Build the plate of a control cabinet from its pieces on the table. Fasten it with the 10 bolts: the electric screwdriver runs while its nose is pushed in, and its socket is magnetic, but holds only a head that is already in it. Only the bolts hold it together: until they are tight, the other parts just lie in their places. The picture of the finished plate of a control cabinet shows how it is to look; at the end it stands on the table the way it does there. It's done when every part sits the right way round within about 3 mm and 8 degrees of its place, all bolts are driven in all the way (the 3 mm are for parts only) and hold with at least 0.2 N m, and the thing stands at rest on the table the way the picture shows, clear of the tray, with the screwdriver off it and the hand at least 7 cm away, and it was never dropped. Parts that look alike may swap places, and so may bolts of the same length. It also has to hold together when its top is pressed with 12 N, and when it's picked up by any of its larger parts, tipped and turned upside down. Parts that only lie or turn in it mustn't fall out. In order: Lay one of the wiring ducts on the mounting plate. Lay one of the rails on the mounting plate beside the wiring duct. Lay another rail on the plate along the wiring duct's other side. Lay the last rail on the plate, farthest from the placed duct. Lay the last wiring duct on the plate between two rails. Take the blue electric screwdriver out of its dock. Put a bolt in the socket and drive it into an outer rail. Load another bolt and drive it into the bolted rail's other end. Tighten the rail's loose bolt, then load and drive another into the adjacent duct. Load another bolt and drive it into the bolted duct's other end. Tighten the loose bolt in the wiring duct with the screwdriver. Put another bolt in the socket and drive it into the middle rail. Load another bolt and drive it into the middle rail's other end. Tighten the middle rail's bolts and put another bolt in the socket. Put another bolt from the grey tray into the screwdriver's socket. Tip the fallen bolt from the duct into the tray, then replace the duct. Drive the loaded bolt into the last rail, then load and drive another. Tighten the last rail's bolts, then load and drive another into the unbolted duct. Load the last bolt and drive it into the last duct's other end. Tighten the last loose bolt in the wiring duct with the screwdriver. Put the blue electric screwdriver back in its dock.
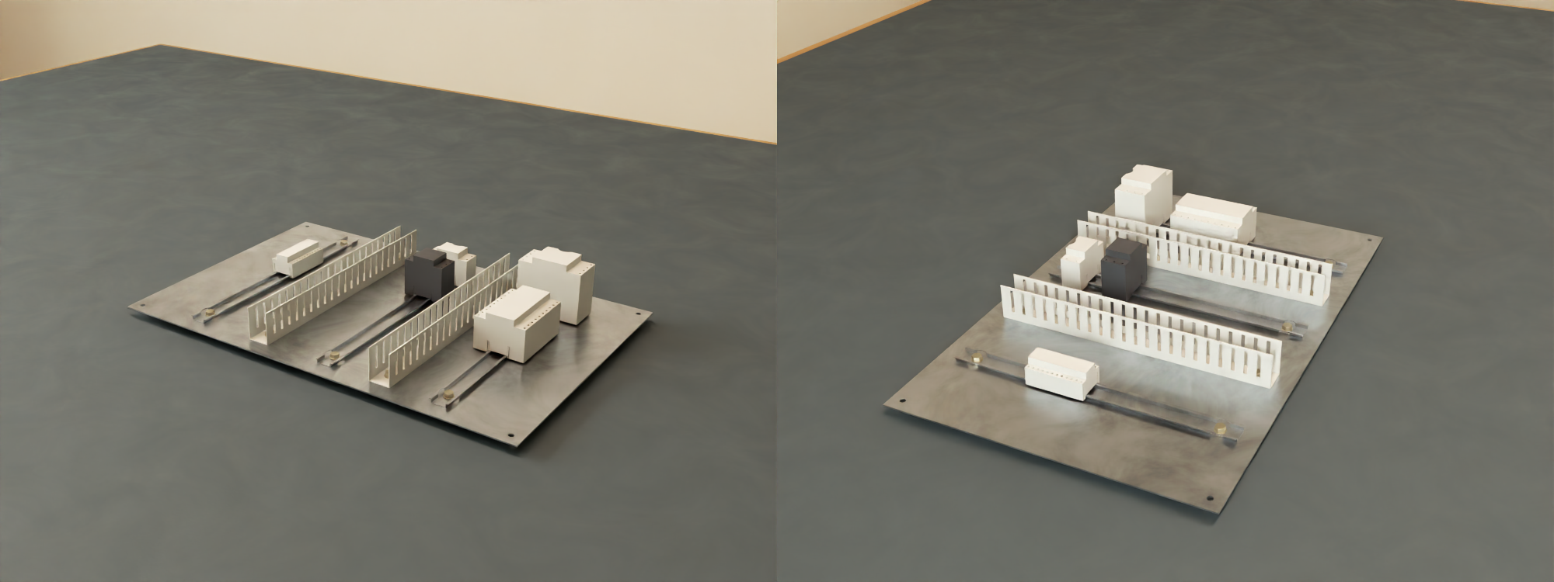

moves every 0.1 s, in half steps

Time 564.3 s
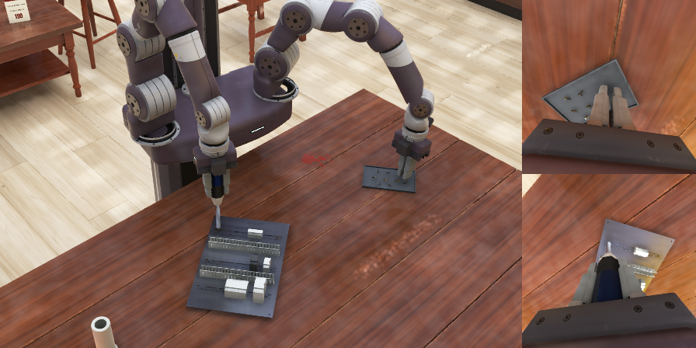C539 R474768557500600500595500530032e445656589 L603800613494600494566499425009e565690633

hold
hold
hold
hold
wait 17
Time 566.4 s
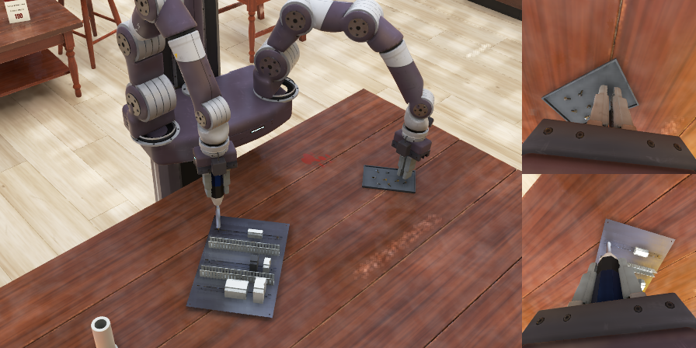C539 R474768557500600500595500530032e445656589 L603800613494600494566499425009e565690633

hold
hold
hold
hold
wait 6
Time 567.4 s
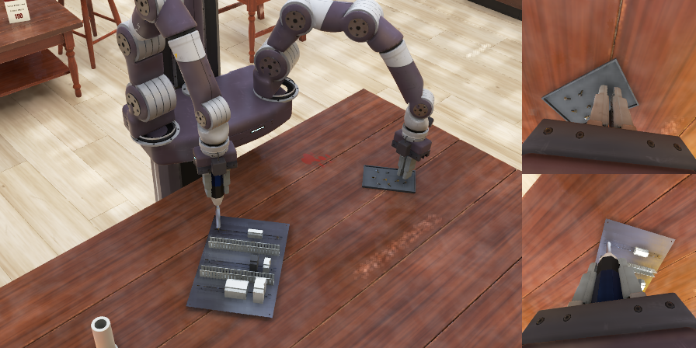C539 R474768557500600500595500530032e445656589 L603800613494600494566499425009e565690633

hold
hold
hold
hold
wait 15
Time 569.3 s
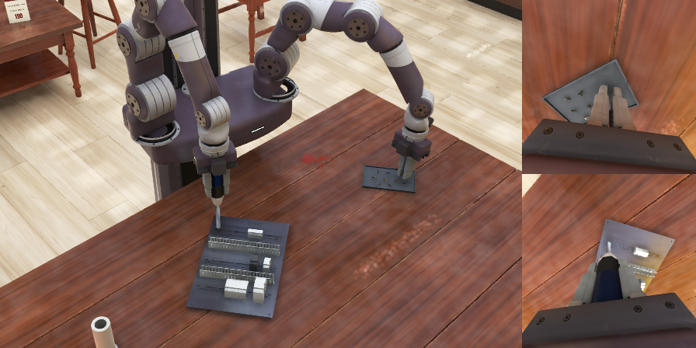C539 R474768557500600500595500530032e445656589 L603800613494600494566499425009e565690633

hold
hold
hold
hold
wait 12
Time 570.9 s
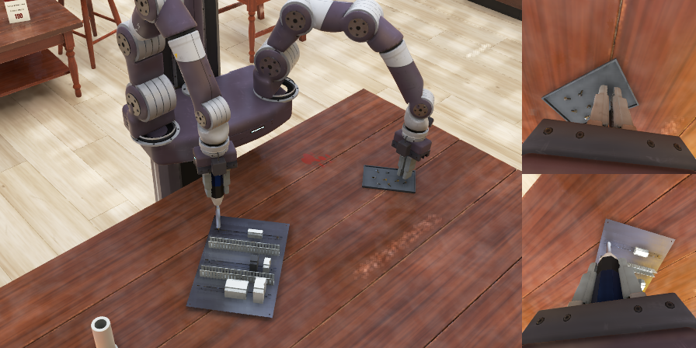C539 R474768557500600500595500530032e445656589 L603800613494600494566499425009e565690633

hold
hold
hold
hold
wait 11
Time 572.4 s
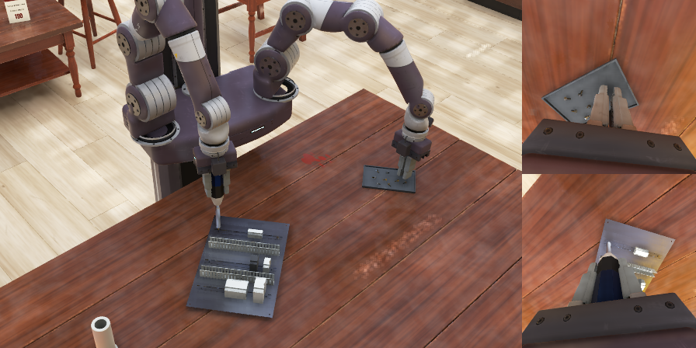C539 R474768557500600500595500530032e445656589 L603800613494600494566499425009e565690633

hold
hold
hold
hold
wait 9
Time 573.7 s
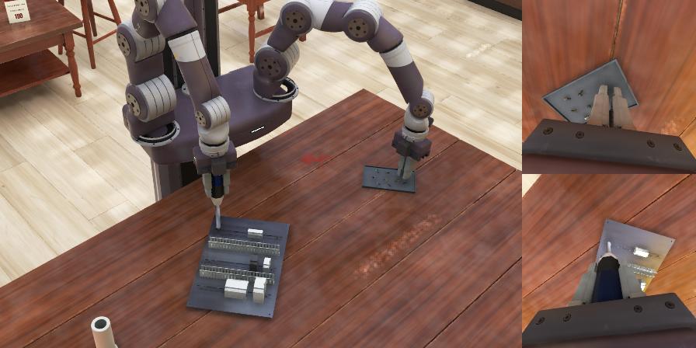C539 R474768557500600500595500530032e445656589 L603800613494600494566499425009e565690633

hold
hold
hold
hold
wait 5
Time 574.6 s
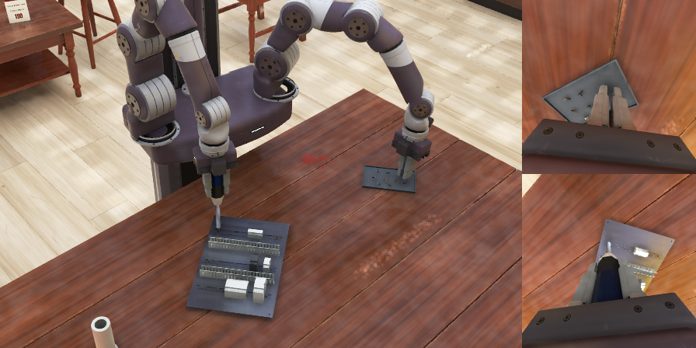C539 R474768557500600500595500530032e445656589 L603800613494600494566499425009e565690633

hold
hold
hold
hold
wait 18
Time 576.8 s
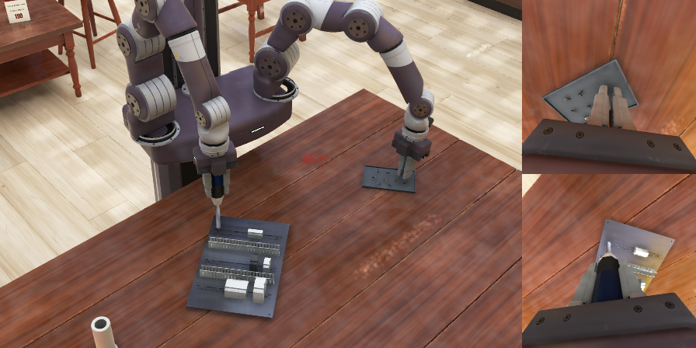C539 R474768557500600500595500530032e445656589 L603800613494600494566499425009e565690633

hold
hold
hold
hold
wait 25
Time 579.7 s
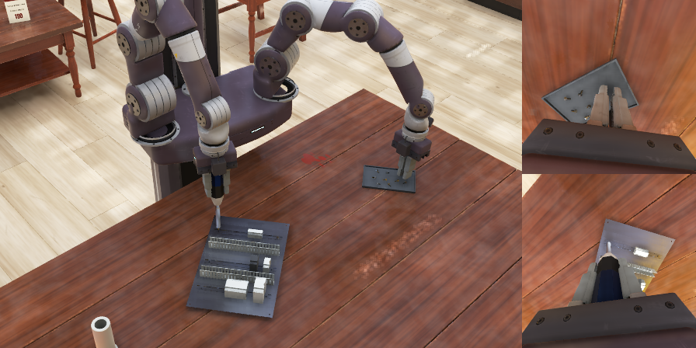C539 R474768557500600500595500530032e445656589 L603800613494600494566499425009e565690633

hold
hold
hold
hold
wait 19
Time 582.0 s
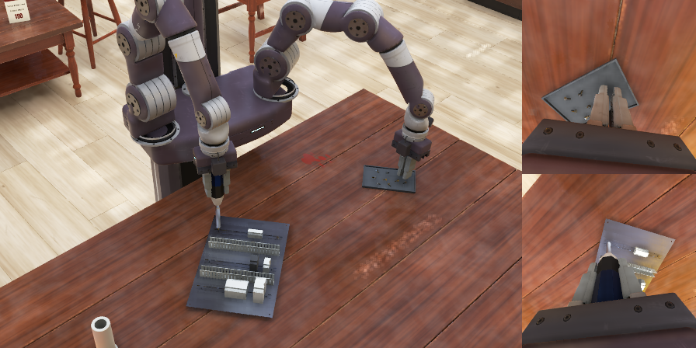C539 R474768557500600500595500530032e445656589 L603800613494600494566499425009e565690633

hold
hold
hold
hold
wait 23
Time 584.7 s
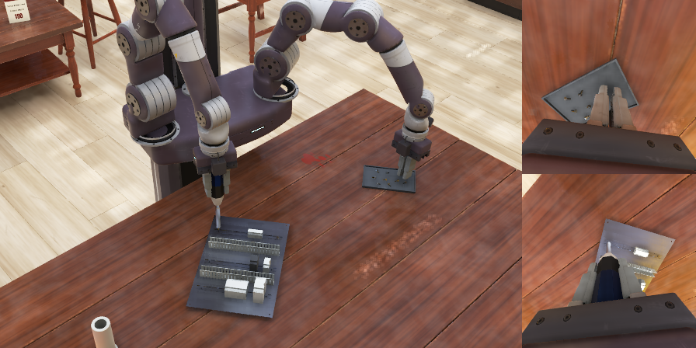C539 R474768557500600500595500530032e445656589 L603800613494600494566499425009e565690633

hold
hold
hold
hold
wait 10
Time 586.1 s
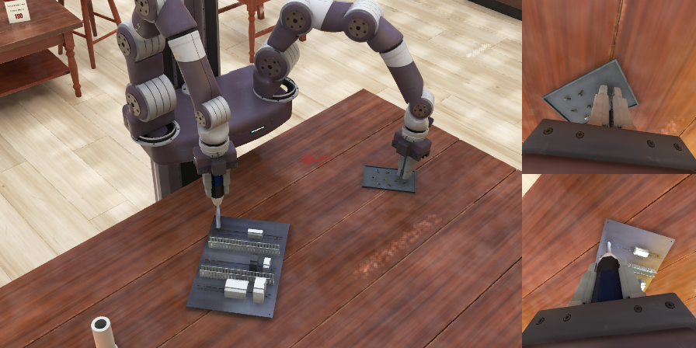C539 R474768557500600500595500530032e445656589 L603800613494600494566499425009e565690633

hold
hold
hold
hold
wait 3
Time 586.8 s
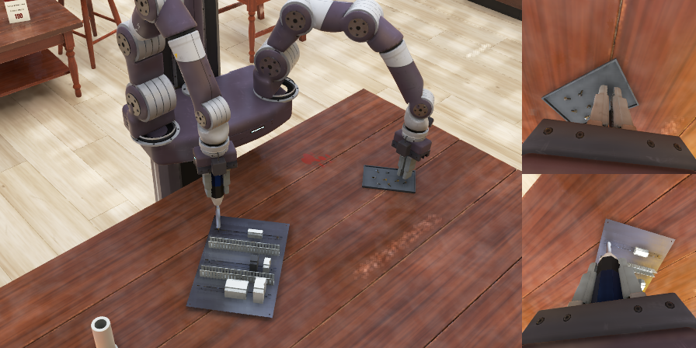C539 R474768557500600500595500530032e445656589 L603800613494600494566499425009e565690633

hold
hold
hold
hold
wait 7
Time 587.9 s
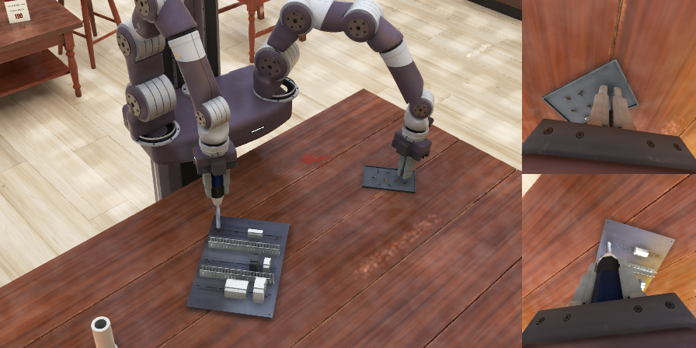C539 R474768557500600500595500530032e445656589 L603800613494600494566499425009e565690633

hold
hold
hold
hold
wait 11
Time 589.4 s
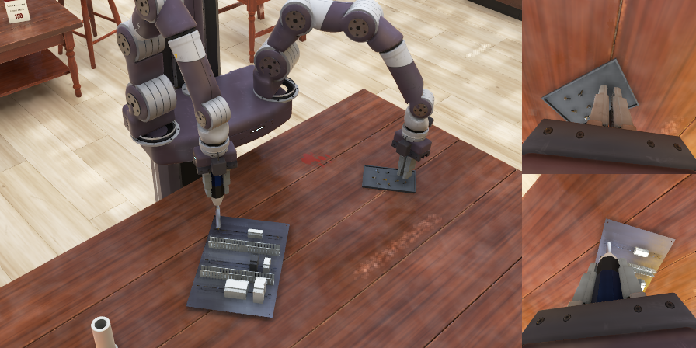C539 R474768557500600500595500530032e445656589 L603800613494600494566499425009e565690633

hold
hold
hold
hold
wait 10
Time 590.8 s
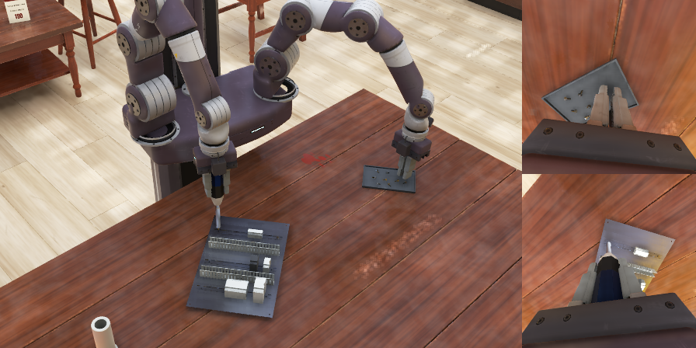C539 R474768557500600500595500530032e445656589 L603800613494600494566499425009e565690633

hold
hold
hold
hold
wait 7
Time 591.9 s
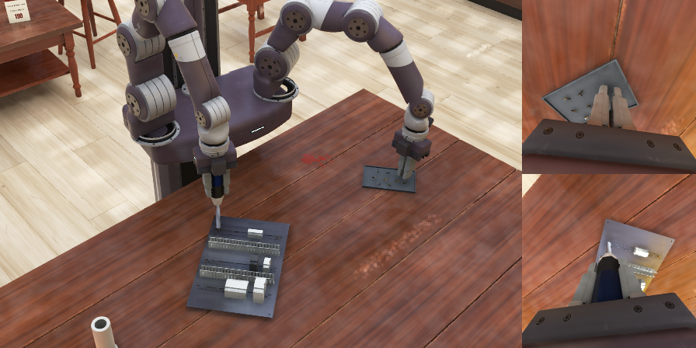C539 R474768557500600500595500530032e445656589 L603800613494600494566499425009e565690633

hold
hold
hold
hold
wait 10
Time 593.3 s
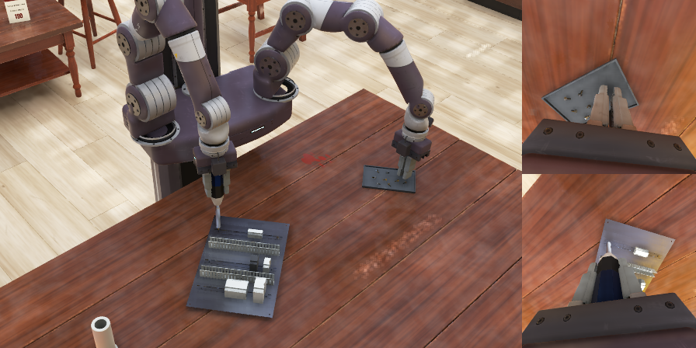C539 R474768557500600500595500530032e445656589 L603800613494600494566499425009e565690633

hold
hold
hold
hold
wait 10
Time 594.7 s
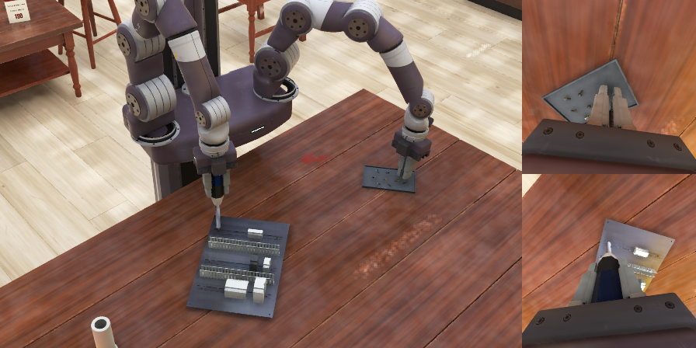C539 R474768557500600500595500530032e445656589 L603800613494600494566499425009e565690633

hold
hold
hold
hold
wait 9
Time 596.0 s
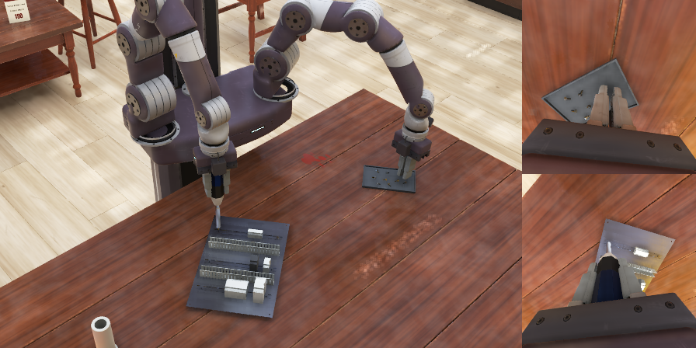C539 R474768557500600500595500530032e445656589 L603800613494600494566499425009e565690633

hold
hold
hold
hold
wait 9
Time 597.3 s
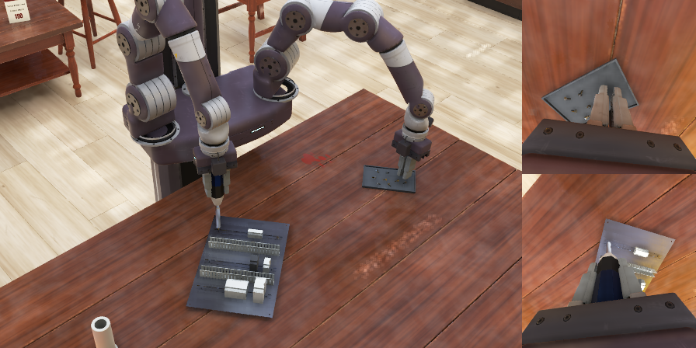C539 R474768557500600500595500530032e445656589 L603800613494600494566499425009e565690633

hold
hold
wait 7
R497498501
R497500501
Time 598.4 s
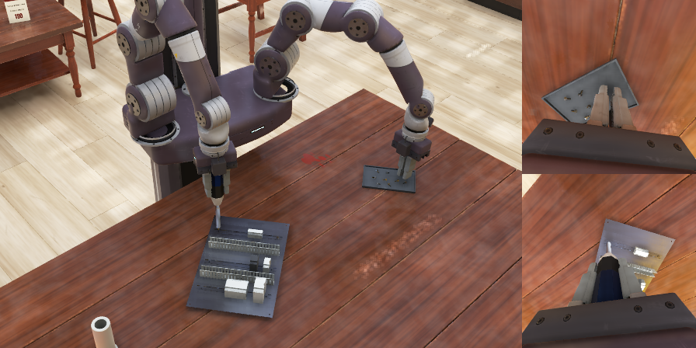C539 R474768557500600500595500530032e445656588 L603800613494600494566499425009e565690633

R498502499
R496504498
R496504500
R497504501
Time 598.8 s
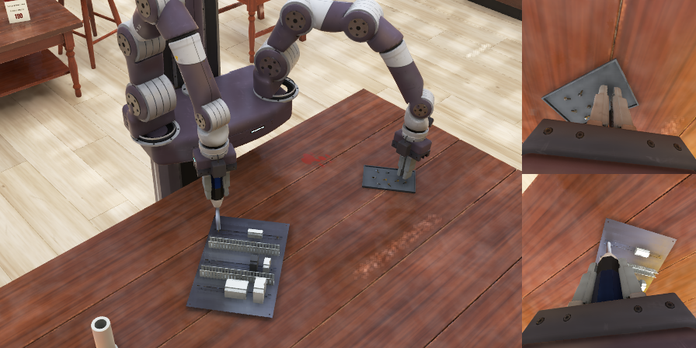C539 R474770557500600500595500530032e446656587 L603801613494600494566499425009e565690633

R496502503
R496502503
R499500502
R499500502
